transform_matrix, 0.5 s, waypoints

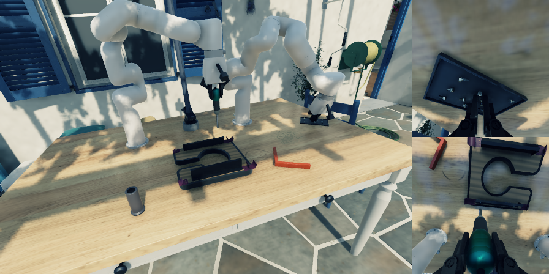R 289 82 279, 0 0 -100, 6 -100 0, 36. L 259 704 32, -34 5 -94, -14 -99 0, 8. Camera 1072 -184 487, -86 22 -46, 29 95 -8
right matrix: 0.998 0.065 -0.001 0.289 0.065 -0.998 0.002 0.082 -0.001 -0.002 -1.000 0.279; gripper: 0.036
left matrix: 0.929 -0.139 -0.343 0.259 -0.131 -0.990 0.048 0.704 -0.346 0.000 -0.938 0.032; gripper: 0.008

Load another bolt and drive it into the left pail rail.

right matrix: 0.998 0.064 -0.001 0.289 0.064 -0.998 0.002 0.082 -0.001 -0.002 -1.000 0.280; gripper: 0.000
left matrix: 0.929 -0.140 -0.342 0.260 -0.131 -0.990 0.049 0.703 -0.345 -0.001 -0.939 0.031; gripper: 0.005
